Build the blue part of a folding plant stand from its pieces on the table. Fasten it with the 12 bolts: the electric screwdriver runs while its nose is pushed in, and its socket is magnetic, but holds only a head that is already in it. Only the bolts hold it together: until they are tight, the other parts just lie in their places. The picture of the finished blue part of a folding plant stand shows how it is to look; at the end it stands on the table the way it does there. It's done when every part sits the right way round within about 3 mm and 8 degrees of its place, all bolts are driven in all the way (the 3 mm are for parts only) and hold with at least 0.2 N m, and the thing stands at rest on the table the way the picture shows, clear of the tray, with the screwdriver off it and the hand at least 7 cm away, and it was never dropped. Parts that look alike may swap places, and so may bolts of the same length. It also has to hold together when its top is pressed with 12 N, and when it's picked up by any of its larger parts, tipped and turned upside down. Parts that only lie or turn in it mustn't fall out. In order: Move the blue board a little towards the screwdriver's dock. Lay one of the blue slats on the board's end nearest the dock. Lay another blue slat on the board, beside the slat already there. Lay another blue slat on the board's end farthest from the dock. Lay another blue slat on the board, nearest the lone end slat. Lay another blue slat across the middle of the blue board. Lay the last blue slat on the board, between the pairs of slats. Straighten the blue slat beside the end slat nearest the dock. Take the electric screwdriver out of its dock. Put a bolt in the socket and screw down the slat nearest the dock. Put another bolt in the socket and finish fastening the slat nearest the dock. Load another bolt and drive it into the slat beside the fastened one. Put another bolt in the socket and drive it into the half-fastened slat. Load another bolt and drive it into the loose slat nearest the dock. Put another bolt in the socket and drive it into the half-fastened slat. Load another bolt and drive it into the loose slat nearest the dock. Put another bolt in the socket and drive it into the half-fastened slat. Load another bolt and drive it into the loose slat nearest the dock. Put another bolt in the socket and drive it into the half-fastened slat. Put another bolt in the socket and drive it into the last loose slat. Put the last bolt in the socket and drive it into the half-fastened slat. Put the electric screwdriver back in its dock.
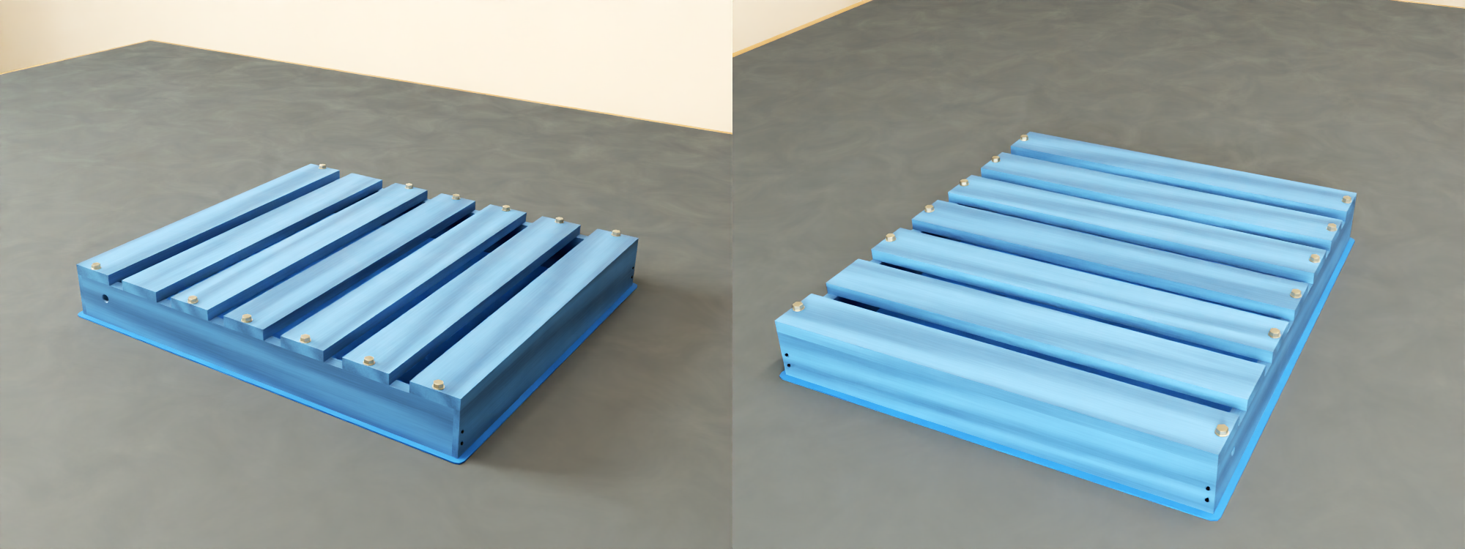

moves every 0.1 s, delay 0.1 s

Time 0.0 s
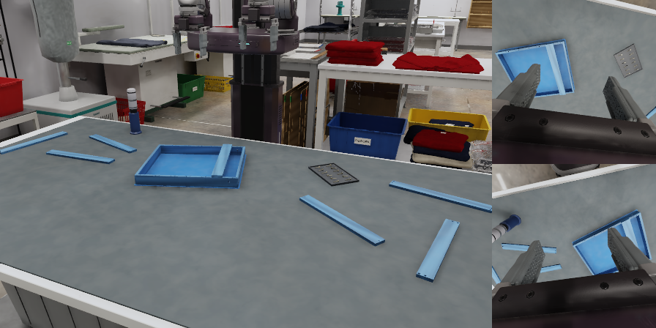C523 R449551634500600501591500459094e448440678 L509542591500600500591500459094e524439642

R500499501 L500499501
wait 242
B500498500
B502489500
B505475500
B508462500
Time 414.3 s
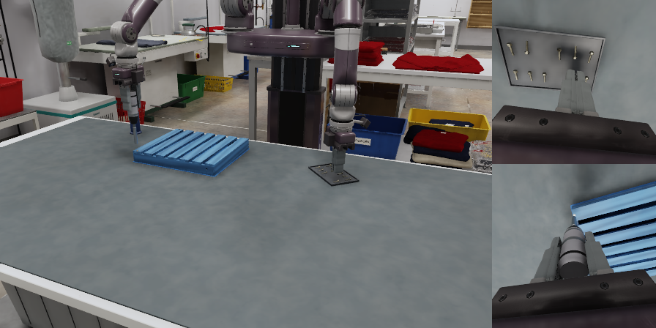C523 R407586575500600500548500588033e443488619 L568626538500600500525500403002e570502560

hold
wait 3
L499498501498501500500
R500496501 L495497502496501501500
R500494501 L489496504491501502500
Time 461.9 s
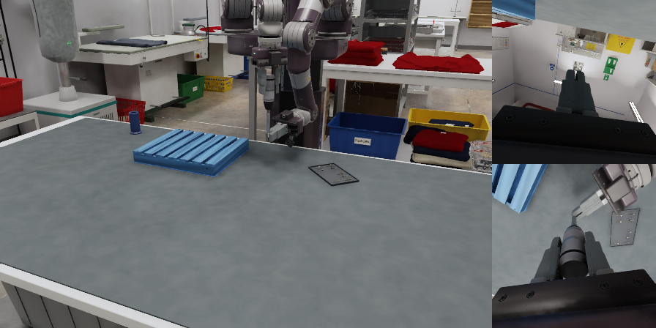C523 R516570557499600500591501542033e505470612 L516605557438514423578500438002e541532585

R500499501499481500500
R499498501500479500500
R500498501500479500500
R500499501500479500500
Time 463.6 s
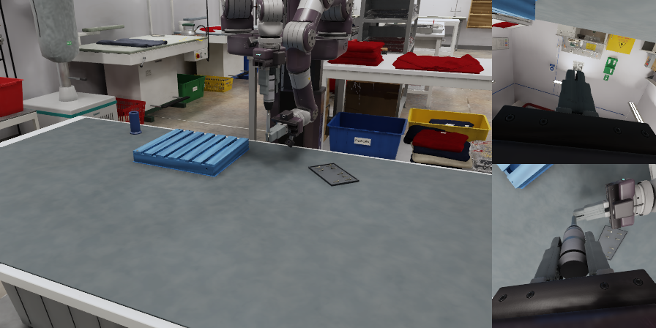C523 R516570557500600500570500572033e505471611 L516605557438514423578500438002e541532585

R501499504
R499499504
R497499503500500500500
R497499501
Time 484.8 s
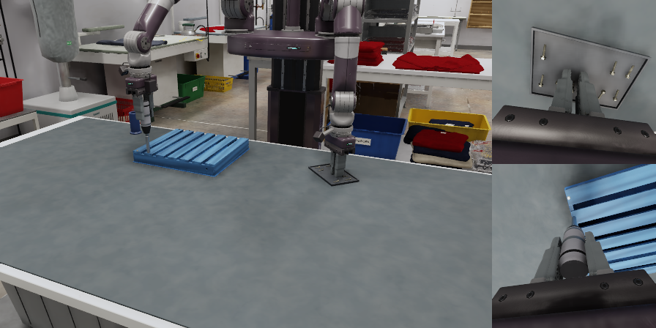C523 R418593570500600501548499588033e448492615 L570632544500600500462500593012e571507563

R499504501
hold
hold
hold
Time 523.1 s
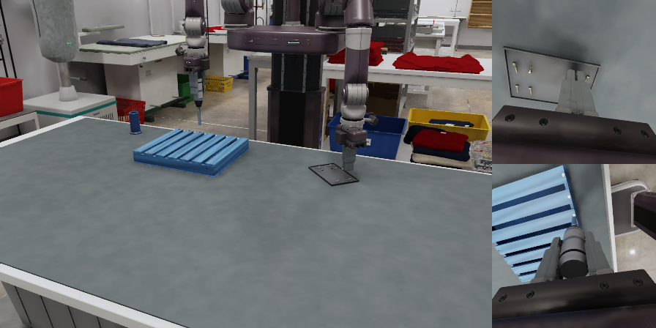C523 R455585626499600501548500588033e461459634 L577626541500600500535500406002e577501560

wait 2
R500498501 L497498501498500500500
R500496501 L493497502495501500500
R500494502 L487496503490502501500
R501492501 L480495505486503502500
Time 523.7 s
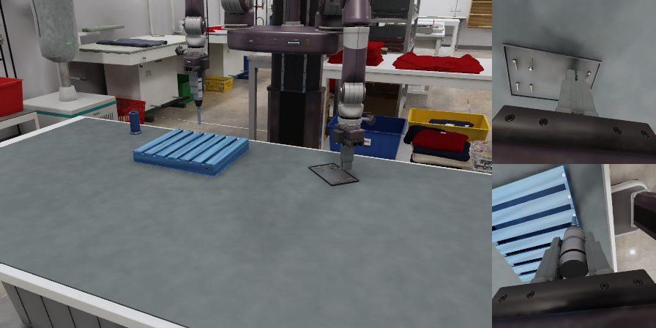C523 R455584626499600501548500588033e461458634 L573625542500600492533493406002e574499560

R503490497500499500500 L472492506481503503500
R506489493 L466490507478504506500
R511488485500498500500 L463488507477504510500
R516488477500497500500 L462488508478504513500
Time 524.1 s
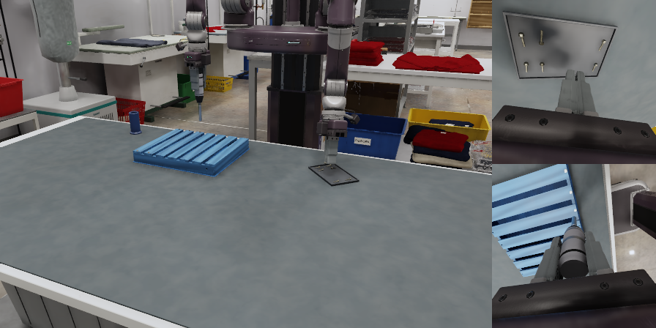C523 R457579622499600501546500589033e464453631 L559621544490592462530466411002e565498563

R521489469499496500500e516491474 L463488509480503517500
R525490464499495499500 L465489509483502520500
R528490460499494499500 L466490509487501523500
R529490461499494500500 L468490510490501525500
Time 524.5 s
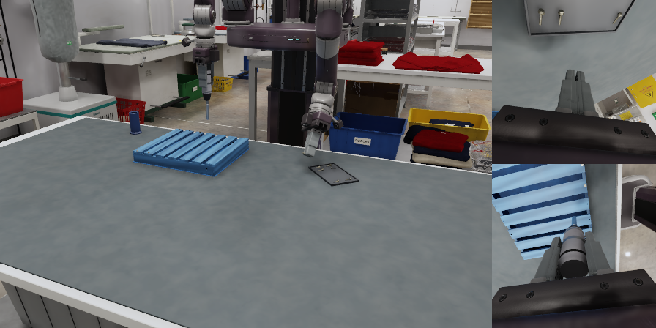C523 R468575606499600501540499592033e473449622 L543616548466574441540455420002e559507565

R529487459499495500500 L469488510492501526500
R528487459499495499500 L470489510494501527500
R527488459499494499500 L471490510496501527500
R527489459499494499500 L472490510498502527500
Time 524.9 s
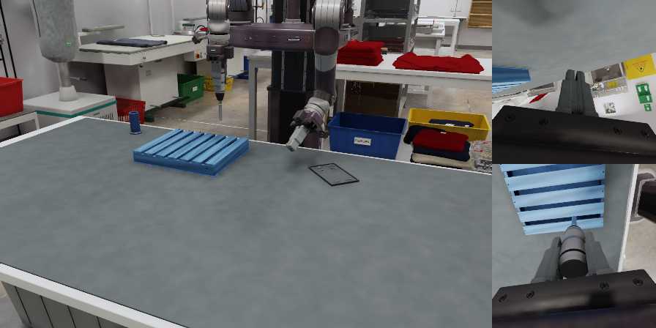C523 R480570588499600501532500595033e484450618 L530611552442550436556467424002e558517568

R527488458499495500500 L474490510500503527500e500528503
R528488458499495500500 L476490510501503527500
R531489463499493499500 L479490508501503524500
R534490467499491499500 L483492507501504519500
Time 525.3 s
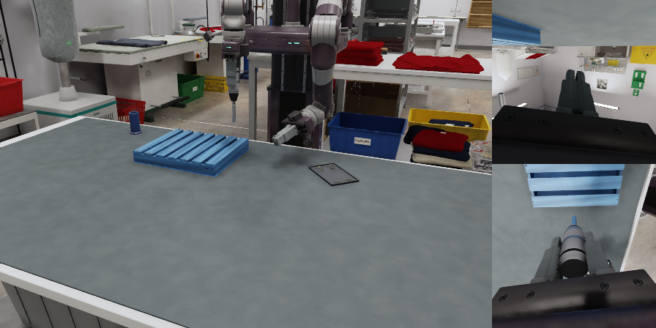C523 R493565569499600500523500597033e493455615 L519607555425524438561491422002e557528570

R537496474499489500500 L489495506501503513500
R541498479499487500500 L493496504501502509500
R540502485499486500500 L496498503501501505500
R535505490499488499500
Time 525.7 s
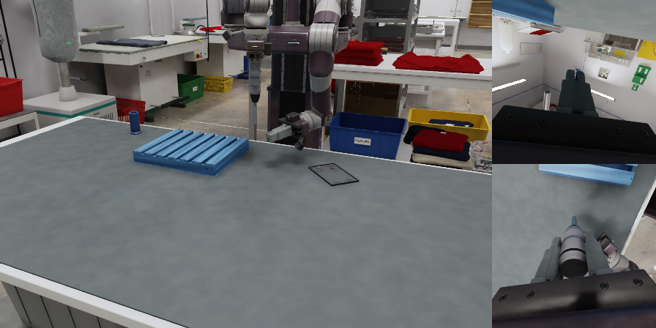C523 R510565559498600500504500600033e503461611 L516605557420514441559501420002e556532571

R526505495499491499500
R516504497499494500500
R508504499500497500500
R502503500
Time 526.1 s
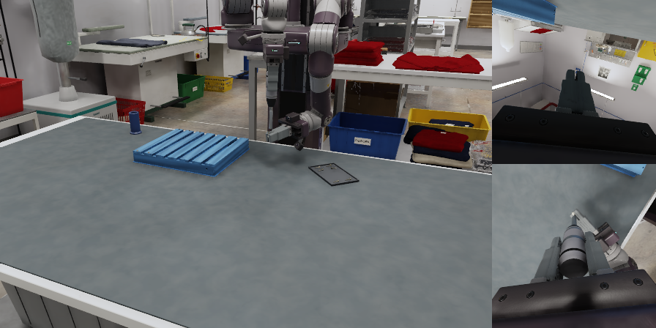C523 R519567557499600500494500600033e507465609 L516605557420514441559501420002e556532571

hold
hold
hold
hold
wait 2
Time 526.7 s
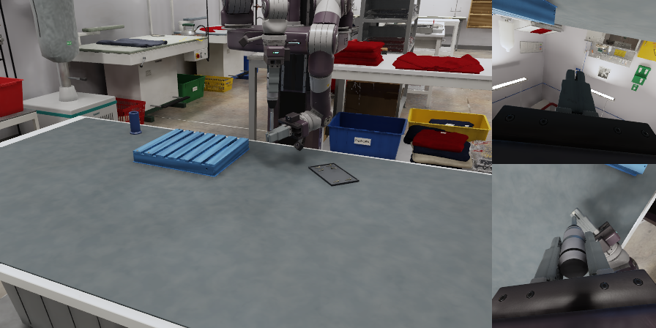C523 R519568557499600500494500600033e507466609 L516605557420514441559501420002e556532571

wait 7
R497499502
R495500502
R494501501
R494502501
hold
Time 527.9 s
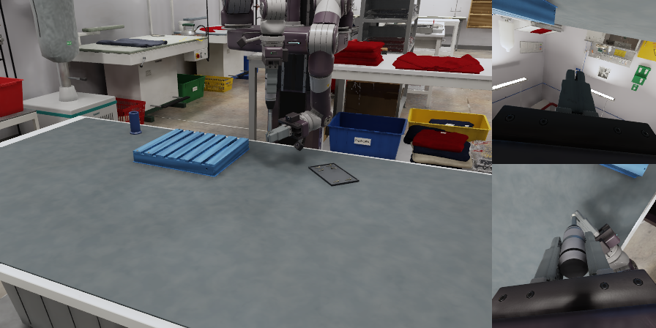C523 R517569557499600500494500600033e506466609 L516605557420514441559501420002e556532571

R499500502
R500500501 L500498501
R500501501
hold
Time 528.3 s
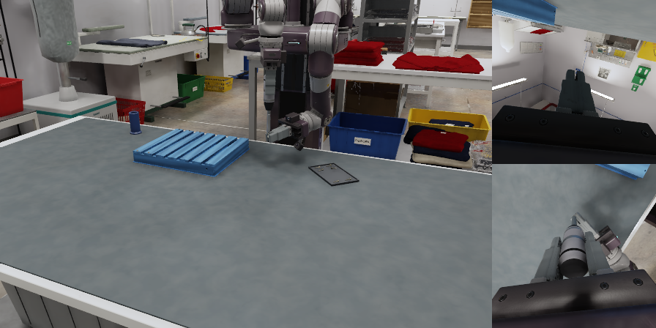C523 R516570557499600500494500600033e506466608 L516605557420514441559501420002e556532571

hold
hold
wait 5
R499500502500508499500
R499499502500517499500
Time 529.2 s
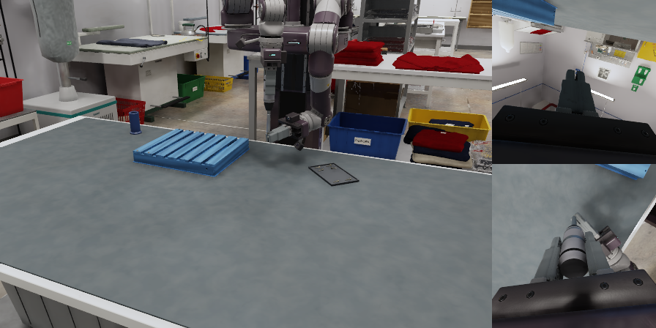C523 R516570557499600500496500600033e506466608 L516605557420514441559501420002e556532571

R499499502500521500500
R500500502500521500500
R500500502500521500500
R500499502500521500500
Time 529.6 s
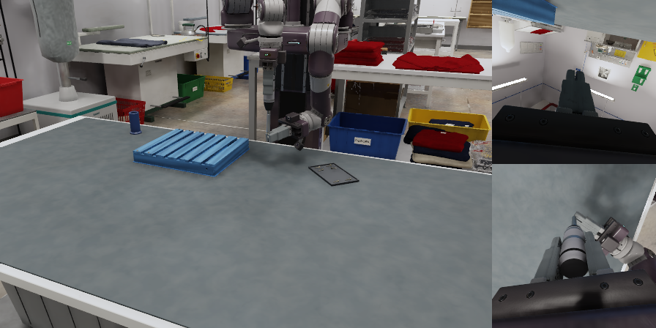C523 R516570557499600500527500596033e506466608 L516605557420514441559501420001e556532571

R499499502500521500500
R499499502500521500500
R499499502500521500500
R500498501500521500500
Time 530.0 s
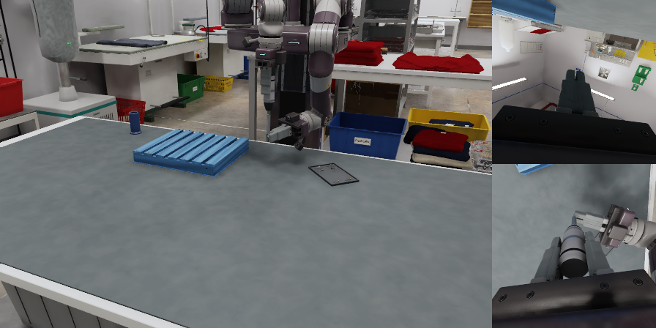C523 R516570557499600500557501582033e506466608 L516605557420514441559501419002e556532571

R500498502500521500500
R499498502500521500500
R499498502500521500500
R499498502500521500500
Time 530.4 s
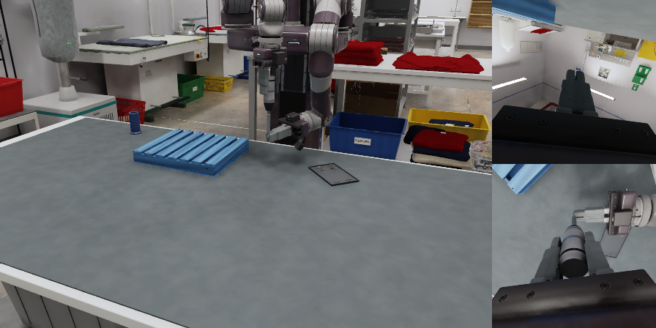C523 R516570557499600500581501559033e506466608 L516605557420514441559501420001e556532571

R499498502500521500500
R500498502501519500500
R500498501501508500500
R499498502500495500500
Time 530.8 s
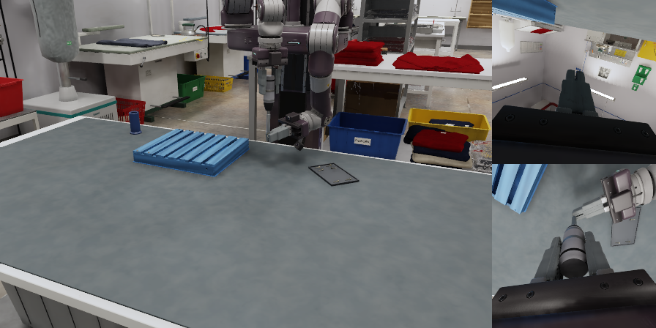C523 R516570557499600501594501533033e506467608 L516605557420514441559501419001e556532571

R499498502500493500500
hold
hold
hold
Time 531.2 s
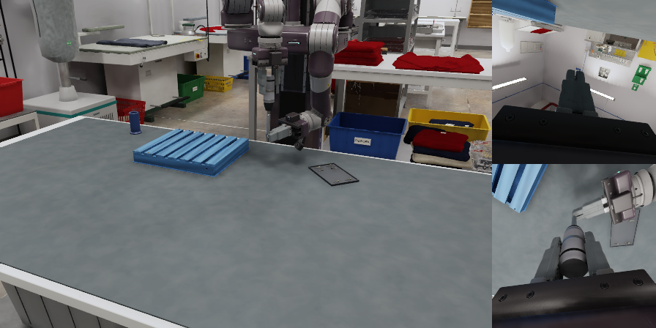C523 R516570557499600500592500540033e506467608 L516605557420514441559501420001e556532571

hold
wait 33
L500500501500500500514
L499500501500500500511
hold
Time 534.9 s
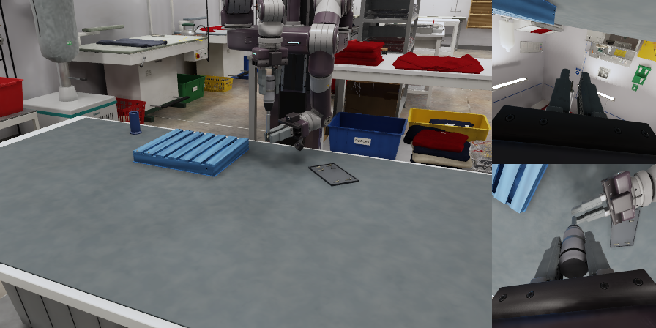C523 R516570557499600501592501539033e506467608 L516605557420514441559501420012e556532571

hold
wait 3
R500497501 L501499502
R500495501 L503498503
R500493502 L504498505
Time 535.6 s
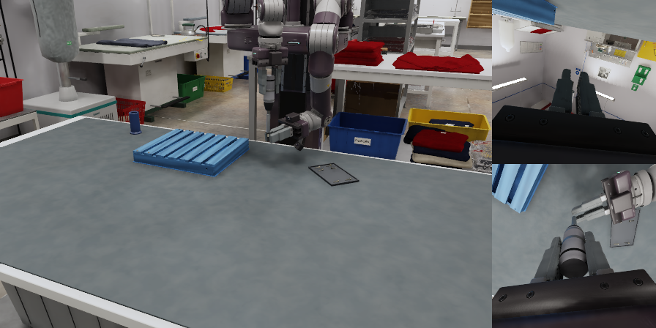C523 R516569557499600501592501539033e506466609 L516605557420514441559501420012e557532571

R499492502 L506498505500500499500
R497490502500499500500 L508499505499500497500
R492488503500497500500 L510500505499499494500
R484489506500493500500 L512502504499499489500
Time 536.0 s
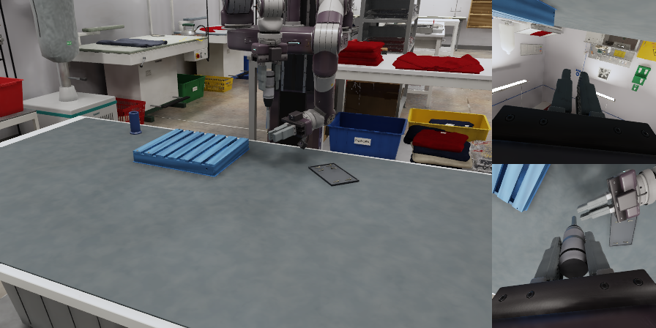C523 R515565557499600501591501542033e505464610 L520605559421517441560498420012e560531570

R476492509500489500500 L514504501498499484500
R468493510500486500500 L516506499498499479500
R460495510500484500500 L518507498499499475500
R455499510500485501500 L519508497501500473500
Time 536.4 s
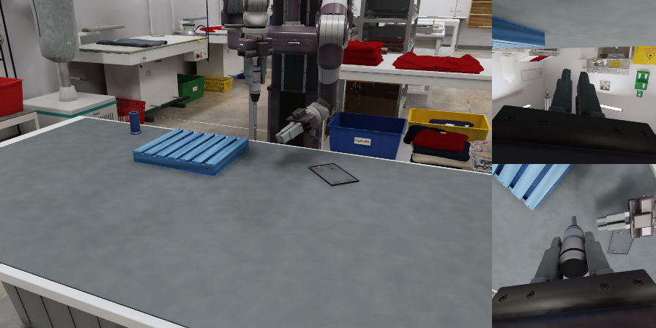C523 R501563561500600500580500560033e497459612 L528608558431539439557477421012e562523568

R453503510500487501500 L520508497502501472500
R453506507500489501500 L522508498503501472500
R452508505500491501500 L523508498505501473500
R451510504500492500500 L524509497507502474500
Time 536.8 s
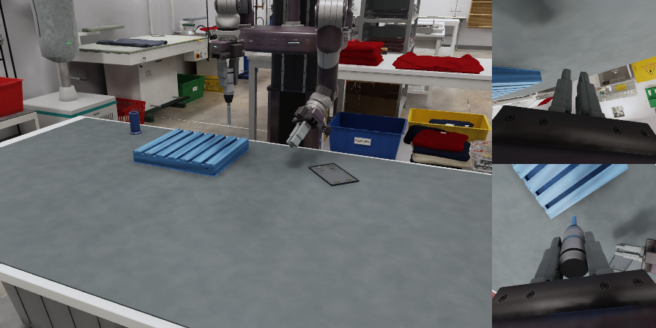C523 R480566564499600500569500573033e485459612 L537612557452566443542460418012e560510566

R452510503500493500500 L525509498509502474500
R452510502500493501500 L527509498512501475500
R452511503500493501500 L528508499515500478500
R452511503499494501500 L529508500519499481500
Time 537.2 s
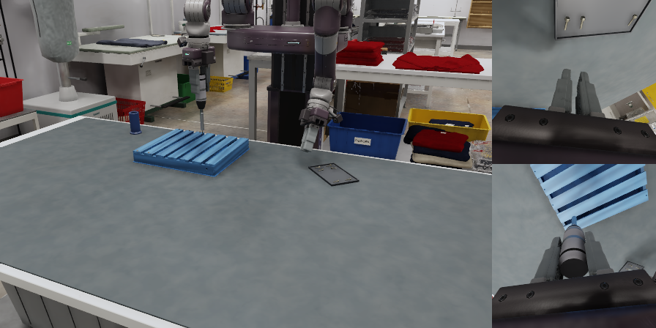C523 R459572565499600501560500580033e472464611 L549617556478588457525463411012e558499566

R453511503499494501500 L529508500521498484500
R454511503500493501500 L527508500522496488500
R456512503500494501500 L524508501521495492500
R462512503500495501500 L520509501518496495500
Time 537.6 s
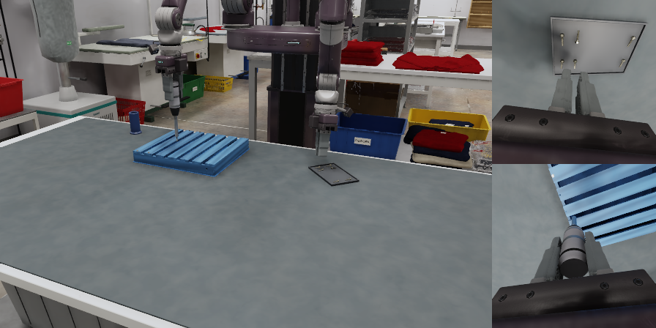C523 R438577566499600501552500586033e460472611 L561621556496599487524488404012e563495563

R471512502499496501500 L514510501513497497500
R480512502 L508510501507497498500
R488511502500499500500 L504508501503498499500
R495510501500499500500 L501506501
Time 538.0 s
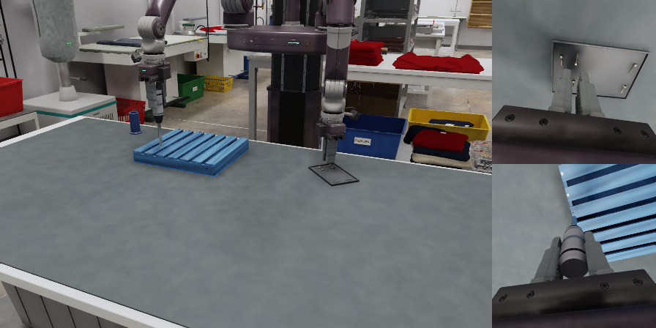C523 R428583566499600500548500588033e454479611 L565626556500600500528500404012e567499562

R499507500 L500503500
R501504501 L500501500
R501501500
hold
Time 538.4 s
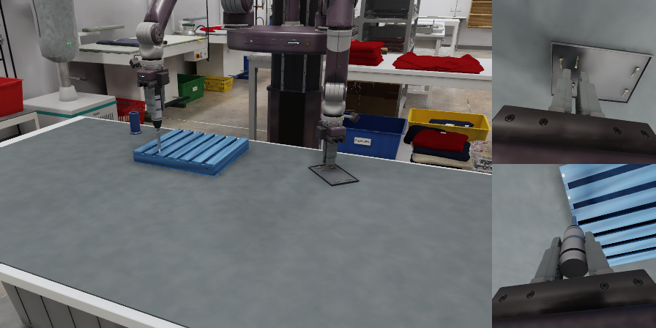C523 R428586566499600500548500588033e454481611 L565627556500600500528500404012e566500562

hold
hold
hold
hold
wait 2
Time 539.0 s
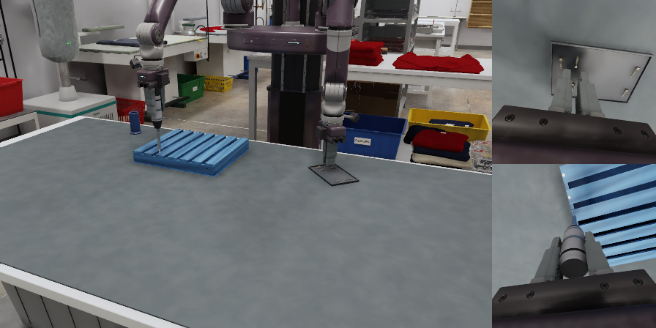C523 R428586566499600500548500588033e454481611 L565627556500600500528500404012e566500562

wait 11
R500499501
R500500501
R501500500
R501500500
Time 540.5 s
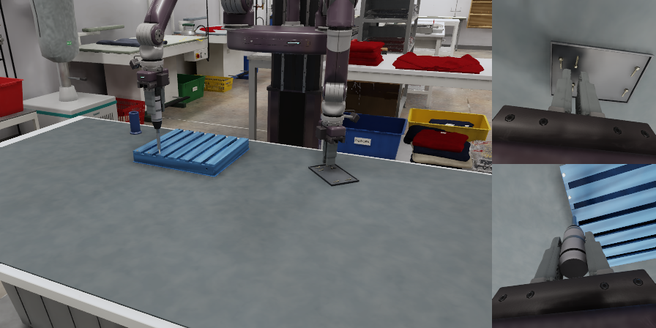C523 R428587566499600500548501588033e454482611 L565627556500600500528500404012e566500562

R501500501
R501500502
hold
R501499502
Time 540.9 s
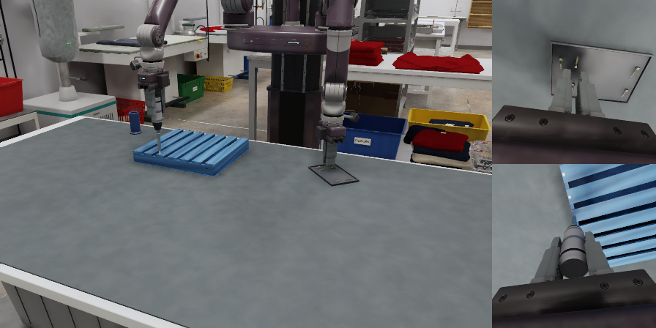C523 R428588566499600500548501588033e454483610 L565627556500600500528500404012e566500562

R501499503
R501498503
R501498503
R500498502
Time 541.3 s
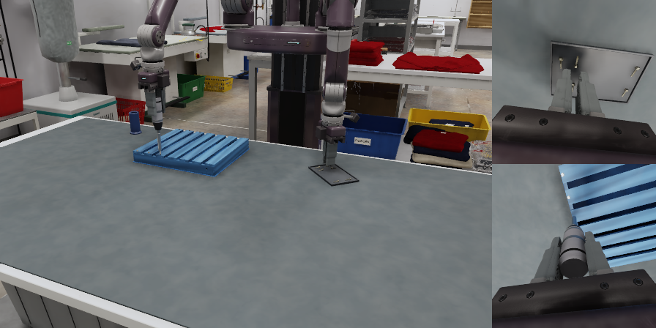C523 R428588567499600500548501588033e454482611 L565627556500600500528500404012e566500562

R498499501
R498499500
R499499500
R501499500
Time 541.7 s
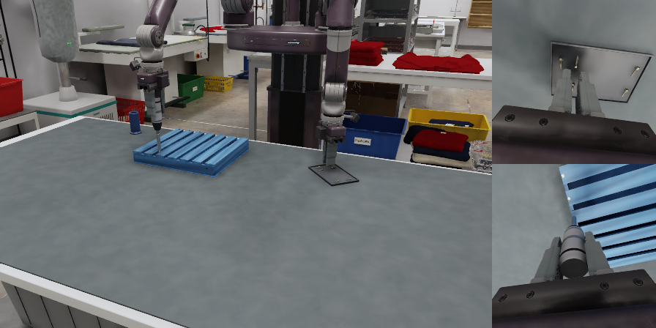C523 R428588566499600500548500588033e453483611 L565627556500600500528500404012e566500562

hold
R502499501
R503499500
hold
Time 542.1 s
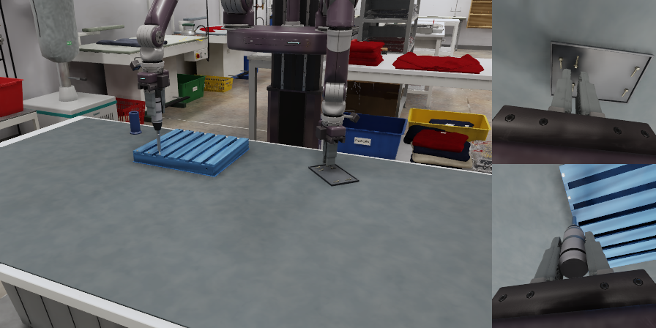C523 R428588566499600500548501588033e454483610 L565627556500600500528500404012e566500562

hold
R500499501
R499499502
hold
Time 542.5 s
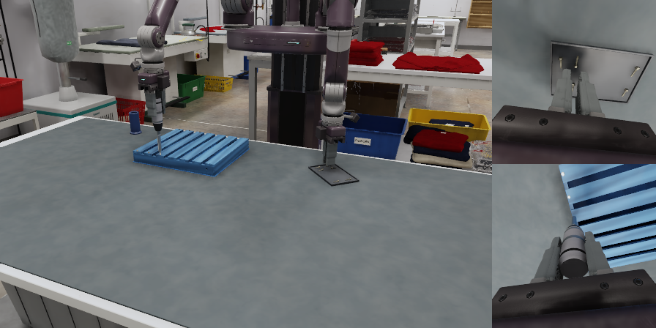C523 R428589566499600500548500588033e454483610 L565627556500600500528500404012e566500562

hold
hold
hold
hold
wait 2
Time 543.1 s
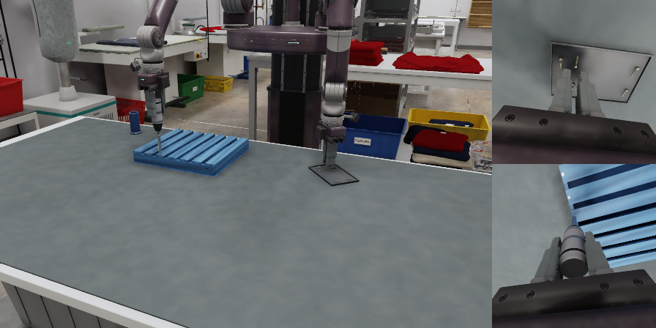C523 R428589566499600500548500588033e454483610 L565627556500600500528500404012e566500562

hold
hold
hold
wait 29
R500499501 L501499501500500500495
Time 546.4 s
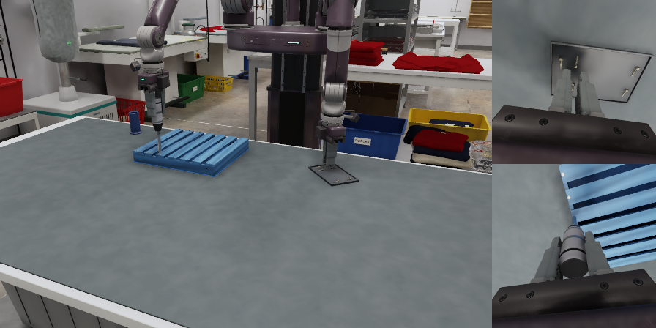C523 R428589566499600500548500588033e454483610 L565627556500600500528500404012e566500562

R500500501 L503499502
R500502501 L506500503500501500500
R500504501 L510501504
R500504501500500501500 L513502504
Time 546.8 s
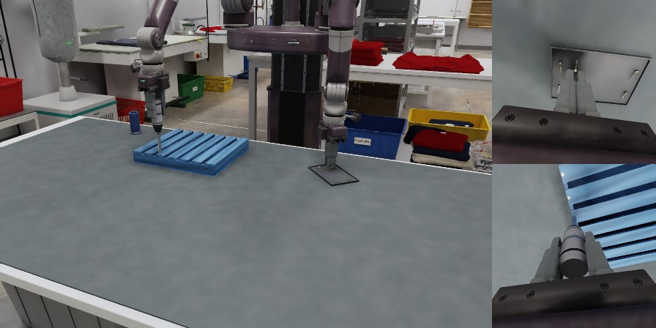C523 R428590566499600500548500588033e453485610 L568627556500600500527500404004e569500561

R500504501 L513503504500501499500
R500505501 L511504504
R500504501 L506504502
R499504501 L503504502
